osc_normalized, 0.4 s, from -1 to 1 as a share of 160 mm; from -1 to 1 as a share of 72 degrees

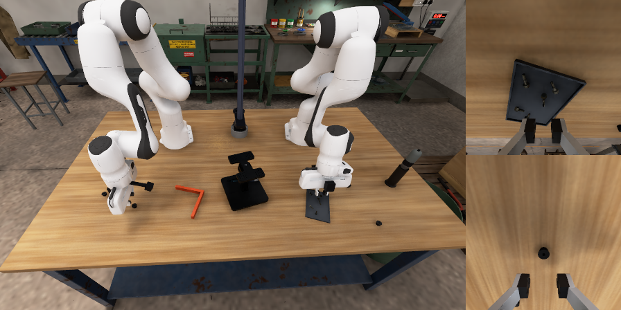R 483 -477 65, 0 0 -100, 100 1 0, 32. L 486 307 54, 27 0 -96, -1 100 0, 19. Camera 991 -105 770, -72 5 -69, 6 100 1

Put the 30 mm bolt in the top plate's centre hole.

[0.000, -0.001, 0.000, 0.000, 0.000, 0.000, 0.20, -0.002, -0.001, -0.006, 0.001, -0.005, 0.000, 0.63]
